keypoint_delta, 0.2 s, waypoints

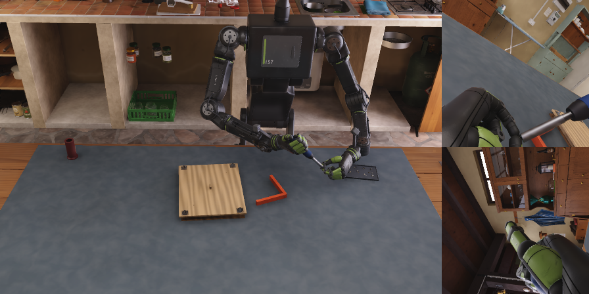R 327 914 1416, 71 -70 -10, -4 10 -99, 0, tips 65 95 80, 22 46 73, 5 45 74, -12 42 73, -29 45 71. L 412 1115 1445, -97 26 -4, -5 -1 100, 0, tips 17 -39 106, 19 -52 108, 6 -43 70, -10 -41 62, -21 -40 56. Base. Camera 1201, 1 57 82, 100 -1 0

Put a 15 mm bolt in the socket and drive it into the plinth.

R500499501500500499500500499t499500499i500500497m500500495r500500497l500500499 L499501503501500496501500496t500499499i500502499m500500500r500500500l500500500 B500500500
